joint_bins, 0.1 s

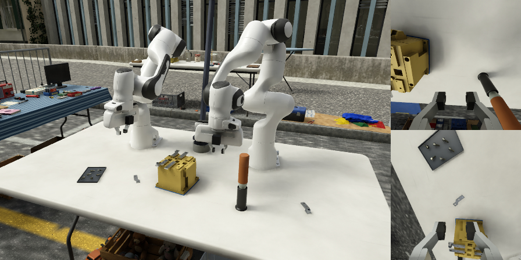R joints -30 -39 56 160 37 46 -88, 408 -243 227, 11 -8 -99, -99 13 -12, 30. L joints 5 -21 21 163 14 37 18, 380 214 194, 0 -2 -100, -7 100 -2, 30. Camera 1435 523 689, -87 -34 -35, -36 93 0

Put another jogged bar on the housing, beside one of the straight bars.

122 131 142 125 128 124 147 97 121 123 121 131 124 130 123 96
